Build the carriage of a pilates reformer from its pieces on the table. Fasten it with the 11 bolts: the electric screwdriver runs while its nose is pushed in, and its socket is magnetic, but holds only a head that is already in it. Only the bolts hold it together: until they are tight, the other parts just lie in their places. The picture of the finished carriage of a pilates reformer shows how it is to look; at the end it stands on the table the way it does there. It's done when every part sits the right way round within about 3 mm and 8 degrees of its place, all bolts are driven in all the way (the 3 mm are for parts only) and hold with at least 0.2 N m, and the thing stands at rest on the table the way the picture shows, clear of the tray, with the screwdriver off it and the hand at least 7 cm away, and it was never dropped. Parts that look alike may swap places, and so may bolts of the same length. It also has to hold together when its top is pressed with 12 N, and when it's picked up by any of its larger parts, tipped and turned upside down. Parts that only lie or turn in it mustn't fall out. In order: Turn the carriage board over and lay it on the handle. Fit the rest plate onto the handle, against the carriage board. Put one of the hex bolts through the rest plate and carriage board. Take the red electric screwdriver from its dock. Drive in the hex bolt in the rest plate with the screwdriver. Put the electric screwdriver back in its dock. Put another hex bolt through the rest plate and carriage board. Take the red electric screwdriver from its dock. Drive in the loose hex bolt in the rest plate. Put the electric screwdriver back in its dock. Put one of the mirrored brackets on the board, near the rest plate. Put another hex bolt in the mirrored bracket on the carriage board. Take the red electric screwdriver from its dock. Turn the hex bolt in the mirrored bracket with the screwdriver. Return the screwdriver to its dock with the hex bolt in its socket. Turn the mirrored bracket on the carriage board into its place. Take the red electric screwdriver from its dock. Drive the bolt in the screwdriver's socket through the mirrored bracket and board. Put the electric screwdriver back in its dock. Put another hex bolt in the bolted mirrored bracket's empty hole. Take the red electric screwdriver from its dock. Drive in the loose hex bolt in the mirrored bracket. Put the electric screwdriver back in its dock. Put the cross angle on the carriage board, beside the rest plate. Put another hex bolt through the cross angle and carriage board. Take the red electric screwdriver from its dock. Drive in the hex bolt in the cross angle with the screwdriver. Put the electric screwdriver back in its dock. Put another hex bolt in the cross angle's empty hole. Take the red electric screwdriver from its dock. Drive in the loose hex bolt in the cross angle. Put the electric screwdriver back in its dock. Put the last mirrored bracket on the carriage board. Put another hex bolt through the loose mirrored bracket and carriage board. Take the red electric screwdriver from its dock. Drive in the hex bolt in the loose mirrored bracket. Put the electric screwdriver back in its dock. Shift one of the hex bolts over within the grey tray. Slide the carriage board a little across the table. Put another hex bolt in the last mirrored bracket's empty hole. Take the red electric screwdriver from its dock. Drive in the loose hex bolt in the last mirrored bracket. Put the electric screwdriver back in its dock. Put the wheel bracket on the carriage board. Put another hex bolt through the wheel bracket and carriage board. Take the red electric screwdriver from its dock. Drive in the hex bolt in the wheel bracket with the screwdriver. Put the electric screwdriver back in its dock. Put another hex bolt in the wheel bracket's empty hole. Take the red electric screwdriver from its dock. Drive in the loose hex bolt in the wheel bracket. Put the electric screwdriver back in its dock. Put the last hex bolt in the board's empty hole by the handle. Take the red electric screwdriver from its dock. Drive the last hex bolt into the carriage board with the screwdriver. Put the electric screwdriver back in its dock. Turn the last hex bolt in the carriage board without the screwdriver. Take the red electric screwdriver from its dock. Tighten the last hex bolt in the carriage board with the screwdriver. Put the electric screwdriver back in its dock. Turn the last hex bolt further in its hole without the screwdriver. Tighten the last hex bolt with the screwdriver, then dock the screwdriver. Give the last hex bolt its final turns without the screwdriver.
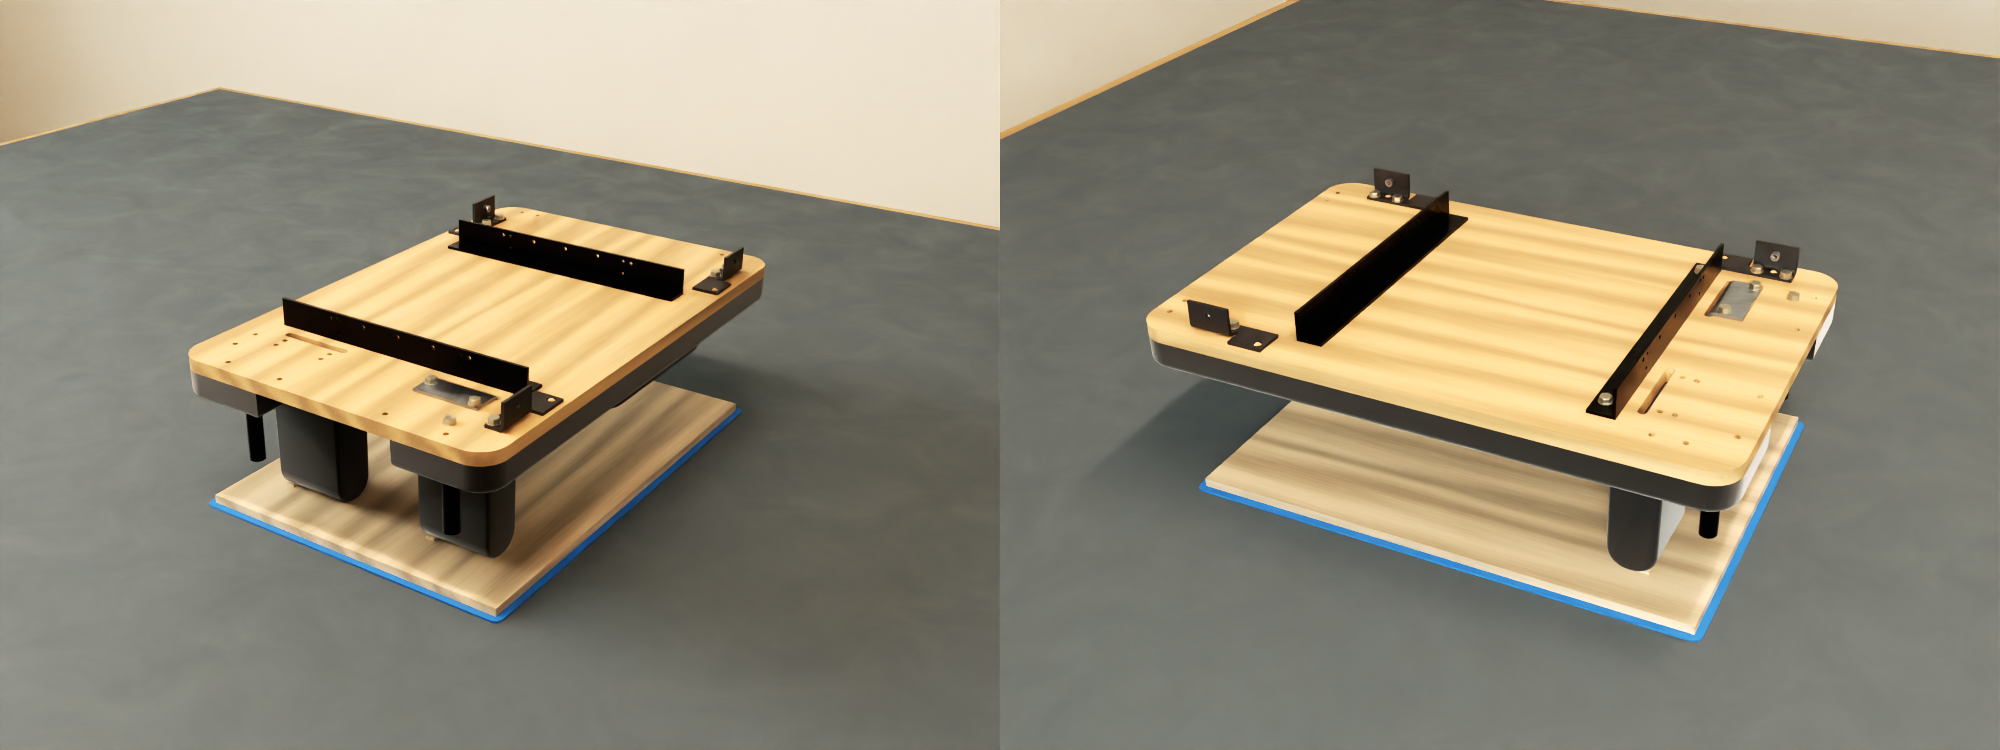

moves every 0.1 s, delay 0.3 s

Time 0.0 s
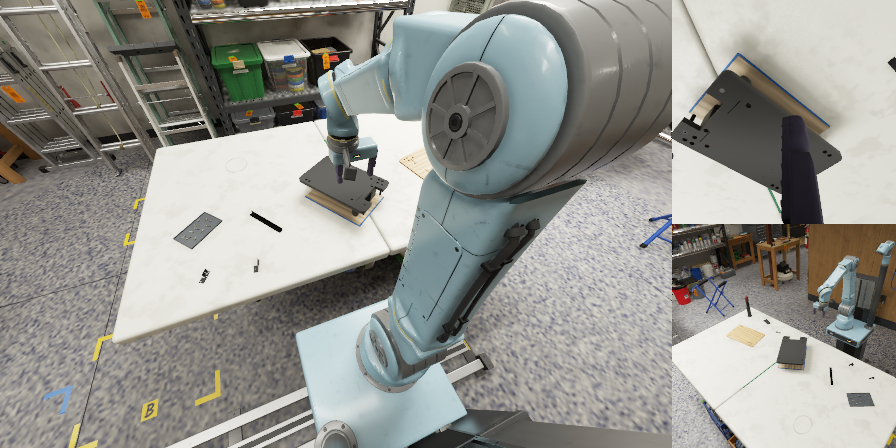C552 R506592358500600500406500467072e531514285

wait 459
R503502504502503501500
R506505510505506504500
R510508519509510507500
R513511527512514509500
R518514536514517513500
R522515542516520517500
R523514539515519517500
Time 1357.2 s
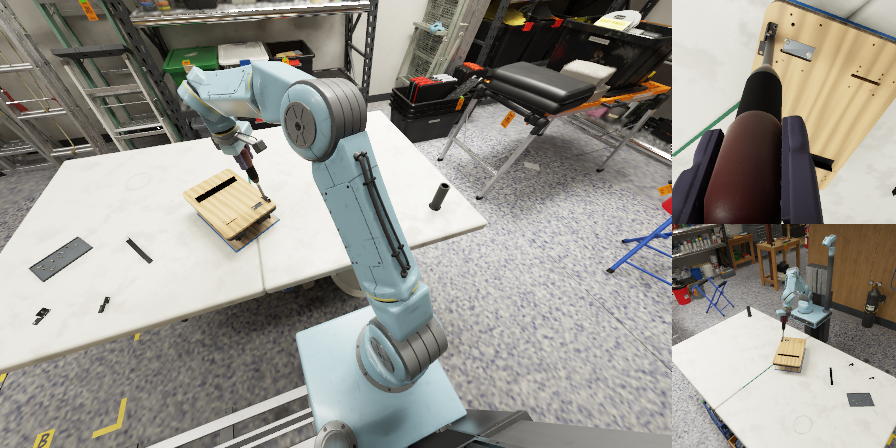C552 R437599382507599510481512402034e498538328

R501500498500494501500
R501500499500494501500
R501500500499494501500
R502499500499495501500
R502500499500494501500
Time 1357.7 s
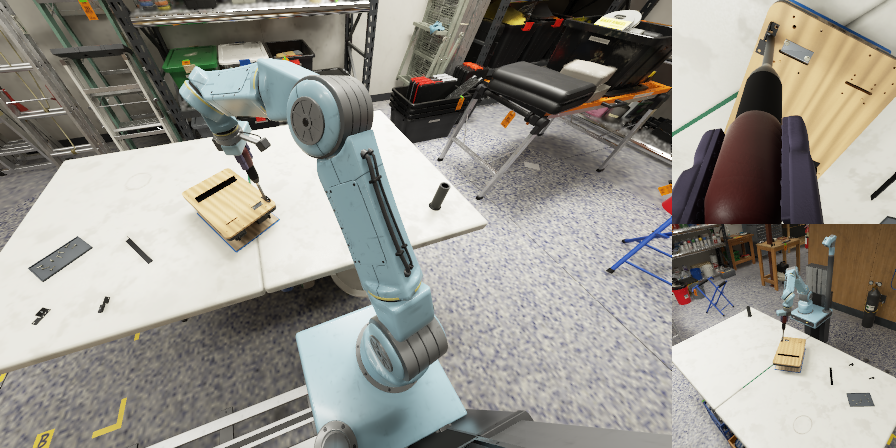C552 R438599382506599511492512401034e500537328

R501500499500494501500
R501500499500496501500
hold
hold
hold
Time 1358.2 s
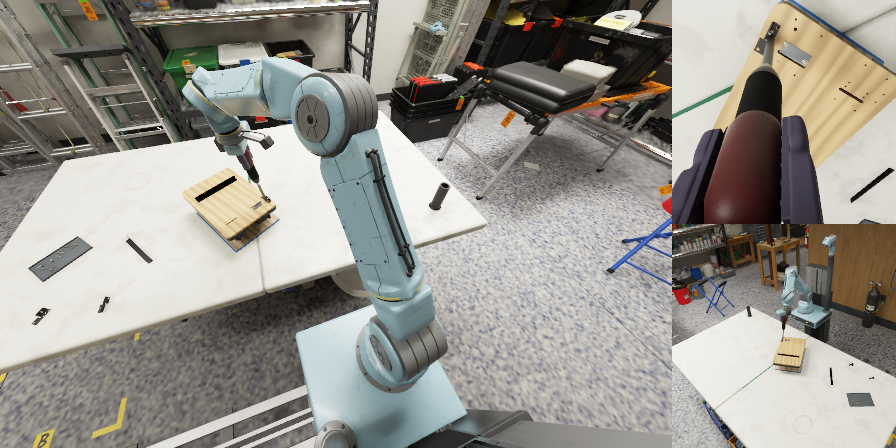C552 R439599382505599512502512401034e501536328

hold
hold
hold
hold
hold
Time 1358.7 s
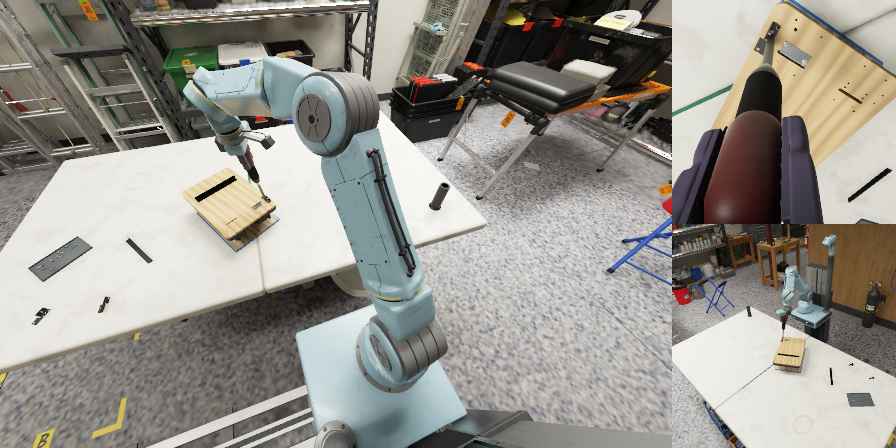C552 R439599382504599512503512401034e502536328

hold
hold
hold
hold
hold
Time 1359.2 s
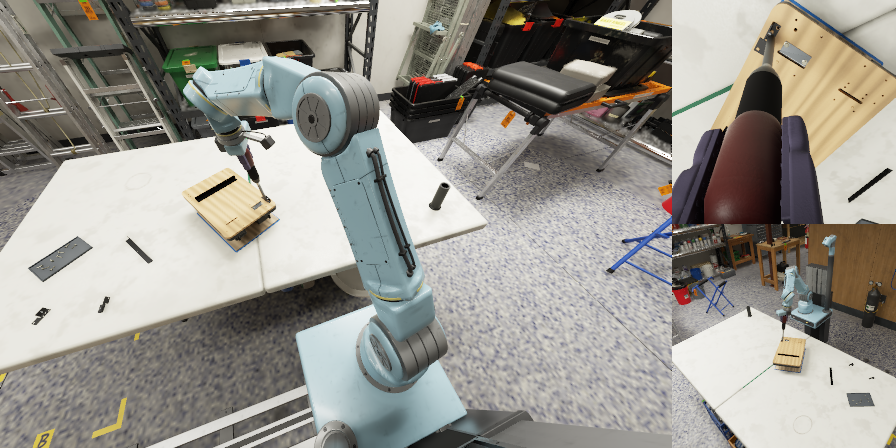C552 R440599382504599512503511401034e502536328

hold
hold
hold
hold
hold
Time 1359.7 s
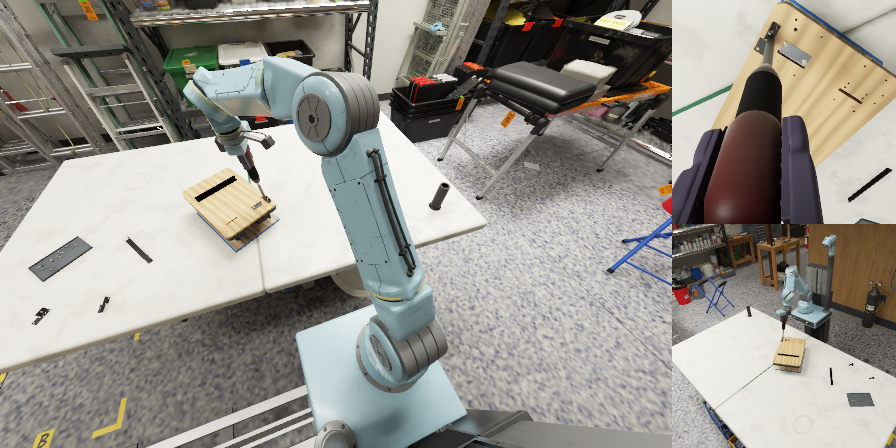C552 R439599382504599512503512401034e502536328

hold
hold
hold
hold
hold
